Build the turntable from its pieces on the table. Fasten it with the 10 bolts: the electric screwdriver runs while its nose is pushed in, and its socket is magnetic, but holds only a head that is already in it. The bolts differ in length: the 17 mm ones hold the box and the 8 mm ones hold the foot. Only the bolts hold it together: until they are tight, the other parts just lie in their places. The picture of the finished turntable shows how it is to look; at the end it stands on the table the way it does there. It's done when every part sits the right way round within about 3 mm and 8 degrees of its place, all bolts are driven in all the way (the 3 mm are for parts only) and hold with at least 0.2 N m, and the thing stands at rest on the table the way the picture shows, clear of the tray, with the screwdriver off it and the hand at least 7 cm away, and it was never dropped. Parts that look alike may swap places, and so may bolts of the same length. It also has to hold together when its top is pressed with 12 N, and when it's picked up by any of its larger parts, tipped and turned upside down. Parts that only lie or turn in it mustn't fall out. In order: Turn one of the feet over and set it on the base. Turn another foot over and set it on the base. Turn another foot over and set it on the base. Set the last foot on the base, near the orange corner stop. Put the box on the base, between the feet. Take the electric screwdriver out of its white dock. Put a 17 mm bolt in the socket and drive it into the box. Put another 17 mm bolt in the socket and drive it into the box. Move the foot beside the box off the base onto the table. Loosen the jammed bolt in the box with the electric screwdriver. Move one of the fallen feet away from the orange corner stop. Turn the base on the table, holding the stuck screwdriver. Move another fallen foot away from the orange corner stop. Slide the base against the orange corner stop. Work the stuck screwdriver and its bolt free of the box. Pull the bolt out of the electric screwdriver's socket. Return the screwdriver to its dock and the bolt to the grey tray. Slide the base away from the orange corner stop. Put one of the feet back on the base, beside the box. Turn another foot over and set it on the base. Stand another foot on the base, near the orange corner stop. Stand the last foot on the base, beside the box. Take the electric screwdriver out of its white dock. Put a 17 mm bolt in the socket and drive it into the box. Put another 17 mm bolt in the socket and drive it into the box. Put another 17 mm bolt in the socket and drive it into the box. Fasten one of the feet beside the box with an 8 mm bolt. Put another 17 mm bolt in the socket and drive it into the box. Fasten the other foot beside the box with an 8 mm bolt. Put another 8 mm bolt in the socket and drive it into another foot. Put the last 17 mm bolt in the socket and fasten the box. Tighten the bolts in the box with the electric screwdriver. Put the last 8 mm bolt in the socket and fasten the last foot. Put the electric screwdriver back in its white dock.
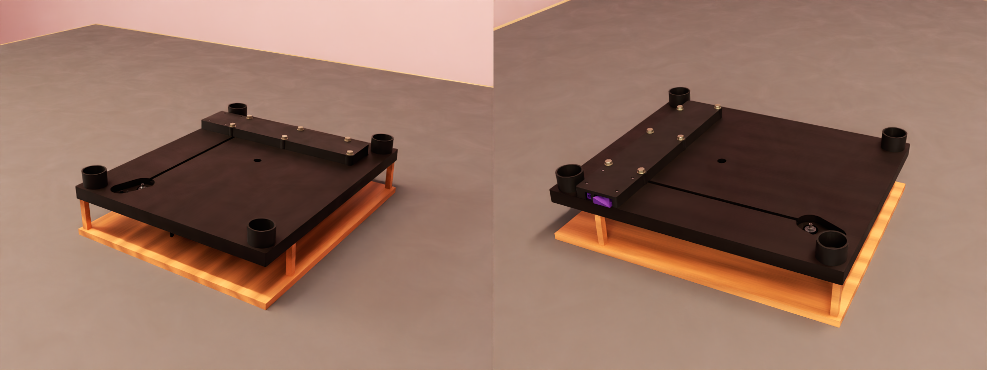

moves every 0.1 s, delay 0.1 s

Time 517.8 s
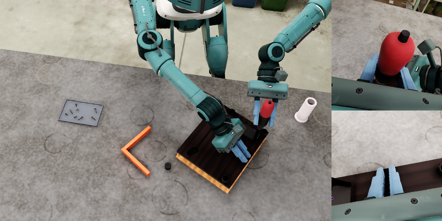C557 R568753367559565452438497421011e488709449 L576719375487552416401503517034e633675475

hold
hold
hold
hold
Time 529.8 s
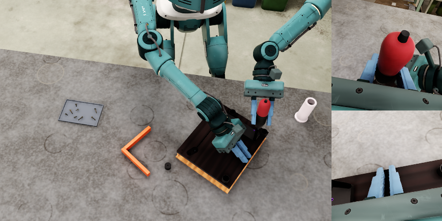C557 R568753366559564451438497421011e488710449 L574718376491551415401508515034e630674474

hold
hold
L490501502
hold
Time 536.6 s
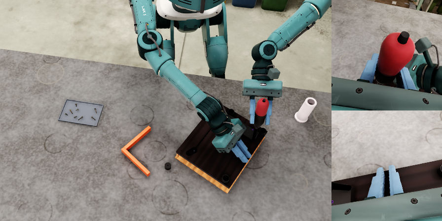C557 R568753366560563450438497421011e488710449 L573718377492552415401508515034e629673474

hold
hold
hold
L491502499
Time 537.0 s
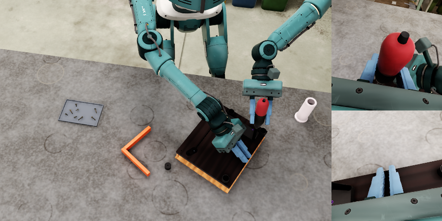C557 R568753366560563450438497421011e488710449 L573718377492552415401508515034e629673474

L493502499501502500500
L494502499501502501500
L495502499501501502500
L497502499
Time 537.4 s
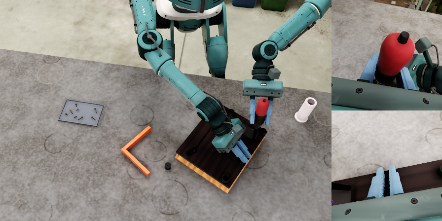C557 R568753366560563450438497421011e488710449 L573718377491552415402508516034e630674474

L498502499501501502500
L500502498501501503500
L501502498
L502503498500500503500
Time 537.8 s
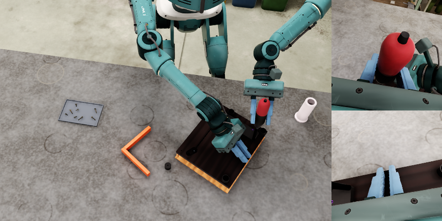C557 R568753366560563450438497421011e488710449 L574718376489553416402506516034e631674474

L503503498500500504500
L503503498
hold
L502503498
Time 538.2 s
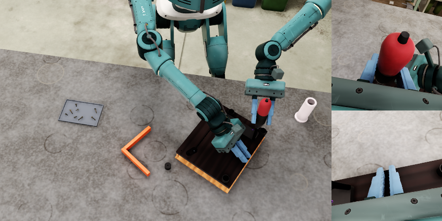C557 R568753366560563450438497421011e488710449 L574718377488552415401505517034e632675475

hold
hold
hold
hold
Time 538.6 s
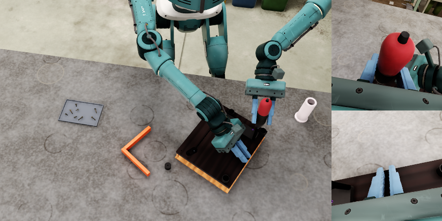C557 R568753366560563450438497421011e488710449 L574718377488552415401504516034e632675475

hold
hold
hold
hold
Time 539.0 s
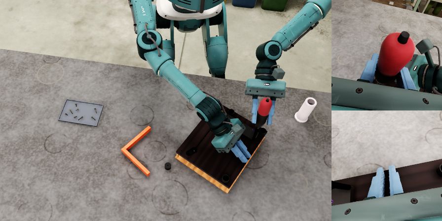C557 R568753367560563450438497421011e488710449 L574718377488552415401504516034e632675475

hold
hold
hold
hold
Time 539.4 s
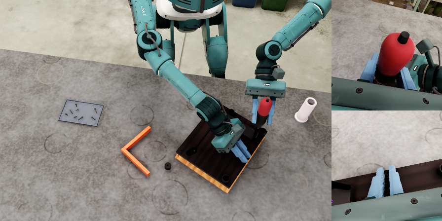C557 R568753367560563450438497421011e488710449 L574718377488552415401504516034e632675475

hold
hold
hold
hold
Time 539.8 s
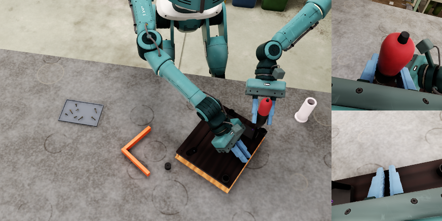C557 R568753367560563450438497421011e488710449 L575718377488552415401504516034e632675475

hold
hold
hold
hold
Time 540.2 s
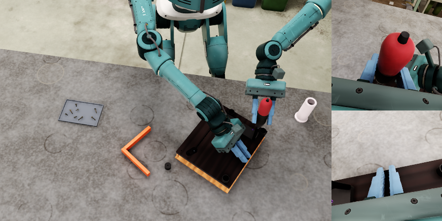C557 R568753367560563450438497421011e488710449 L575718377488552415401504516034e632675475

hold
hold
hold
hold
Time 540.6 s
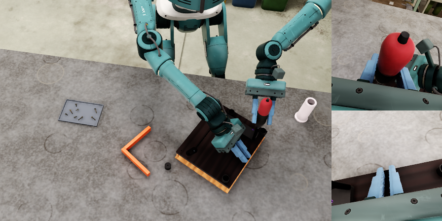C557 R568753367560563450438497421011e488710449 L575718377488552415401504516034e632675475

hold
hold
hold
hold
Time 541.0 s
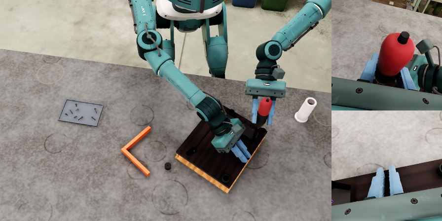C557 R568753367560563450438497421011e488710449 L575718377488552415401504516034e632675475

hold
hold
hold
hold
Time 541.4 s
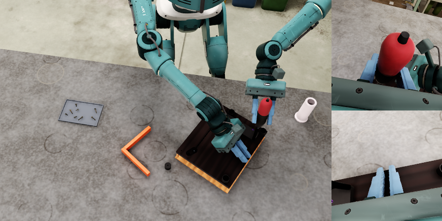C557 R568753367560563450438497421011e488710449 L575718377488552415401504516034e632675475

hold
hold
hold
hold
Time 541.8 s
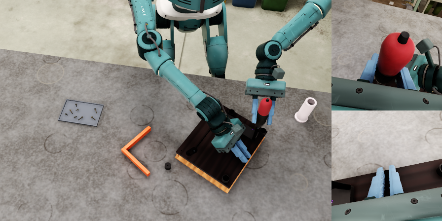C557 R568753367560563450438497421011e488710449 L575718377488552415401504516034e632675475

hold
hold
hold
hold
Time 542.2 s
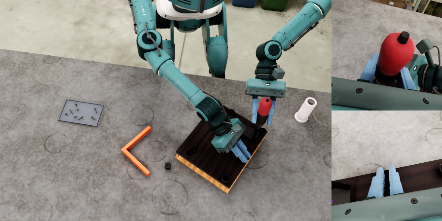C557 R568753367560563450438497421011e488710449 L575718377488552415401504516034e632675475

hold
hold
hold
hold
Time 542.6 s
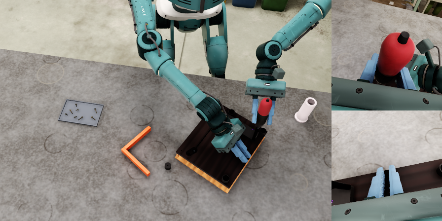C557 R568753367560563450438497421011e488710449 L575718377488552415401504516034e632675475

hold
hold
hold
hold
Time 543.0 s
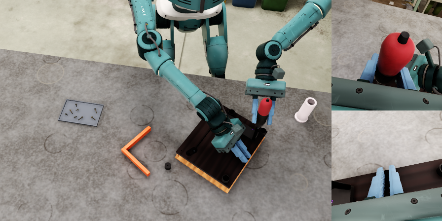C557 R568753367560563450438497421011e488710449 L575718377488552415401504516034e632675475

hold
hold
hold
hold
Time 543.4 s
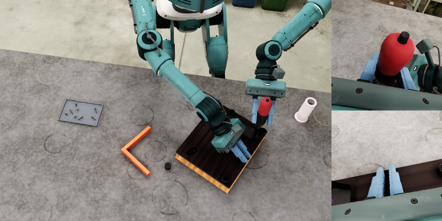C557 R568753367560563450438497421011e488710449 L575718377488552415401504516034e632675475

hold
hold
hold
hold
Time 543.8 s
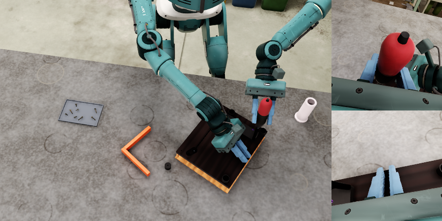C557 R568753367560563450438497421011e488710449 L575718377488552415401504516034e632675475

hold
hold
hold
hold
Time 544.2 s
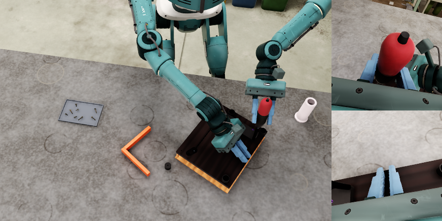C557 R568753367560563450438497421011e488710449 L575718377488552415401504516034e632675475

hold
hold
hold
hold
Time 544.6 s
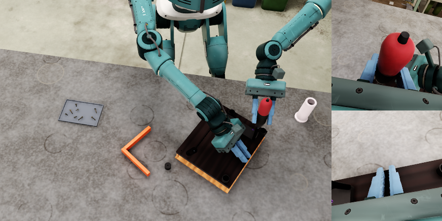C557 R568753367560563450438497421011e488710449 L575718377488552415401504516034e632675475

hold
hold
hold
hold
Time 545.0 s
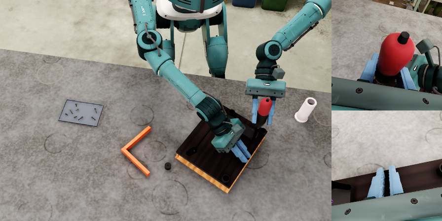C557 R568753367560563450438497421011e488710449 L575718377488552415401504516034e632675475

hold
hold
hold
hold
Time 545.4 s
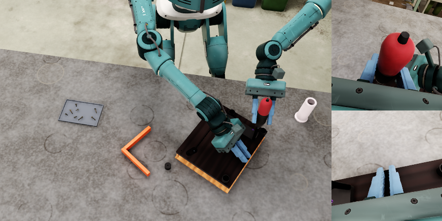C557 R568753367560563450438497421011e488710449 L575718377488552415401504516034e632675475

hold
hold
hold
hold
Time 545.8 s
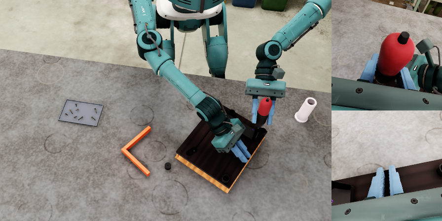C557 R568753367560563450438497421011e488710449 L575718377488552415401504516034e632675475

hold
hold
hold
hold
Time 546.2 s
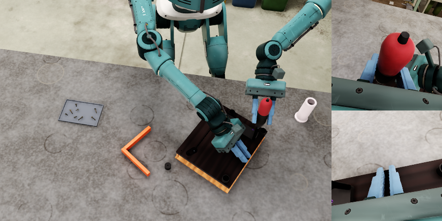C557 R568753367560563450438497421011e488710449 L575718377488552415401504516034e632675475

hold
hold
hold
hold
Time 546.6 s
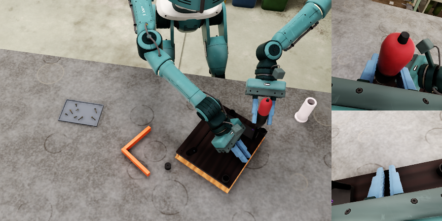C557 R568753367560563450438497421011e488710449 L575718377488552415401504516034e632675475

hold
hold
hold
hold
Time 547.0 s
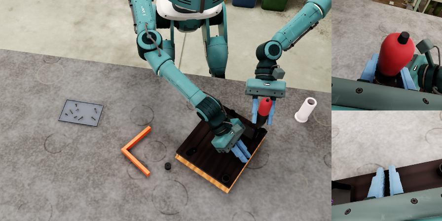C557 R568753367560563450438497421011e488710449 L575718377488552415401504516034e632675475

hold
hold
hold
L501503497501500501515
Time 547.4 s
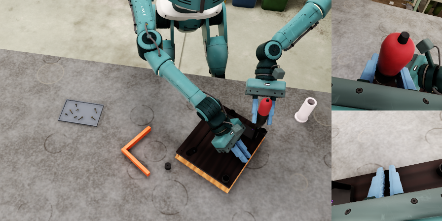C557 R568753367560563450438497421011e488710449 L575718377488552415401504516034e632675475

hold
hold
hold
hold
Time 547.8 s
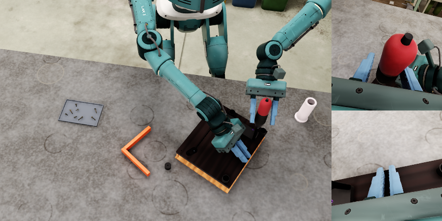C557 R568753367560563450438497421011e488710449 L575718377488552415401503516049e632675475

hold
hold
hold
hold
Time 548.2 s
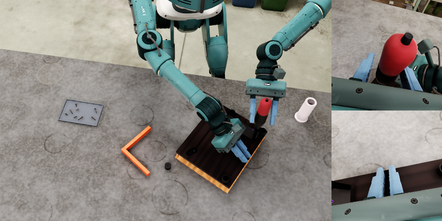C557 R568753367560563450438497421011e488710449 L575718377488552415401503516049e633675475

hold
hold
hold
hold
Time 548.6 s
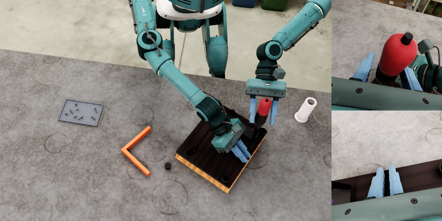C557 R568753367560563450438497421011e488710449 L575718377488552415401503516049e633675475

hold
hold
hold
hold
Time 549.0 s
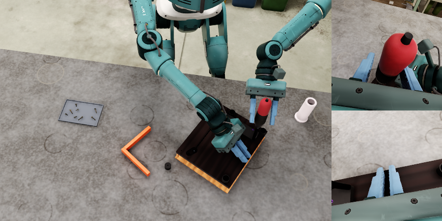C557 R568753367560563450438497421011e488710449 L575718377488552415401503516049e633675475

hold
hold
hold
hold
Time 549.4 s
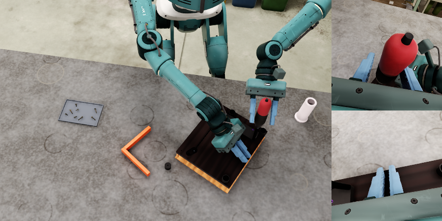C557 R568753367560563450438497421011e488710449 L575718377488552415401503516049e633675475

hold
hold
hold
hold
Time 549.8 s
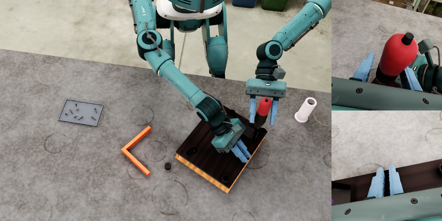C557 R568753367560563450438497421011e488710449 L575718377488552415401503516049e632675475

hold
L500498498500500500500
L499492499499500500500
L499488498499500500500e499491503
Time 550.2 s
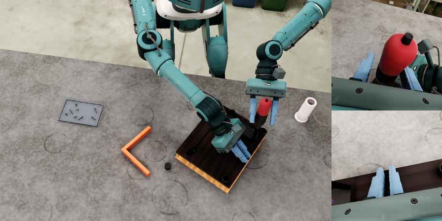C557 R568753367560563450438497421011e488710449 L574717377488551415401503516049e633674476

L500487497499500500500
L500487498499500500500
L500488498499500500500
L499488497499500499500
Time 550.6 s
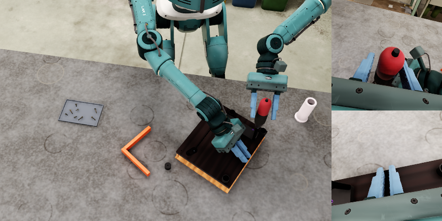C557 R568753367560563450438497421011e488710449 L574710378488549414401504516049e633671477

L499490497499500499500
L500495497
hold
hold
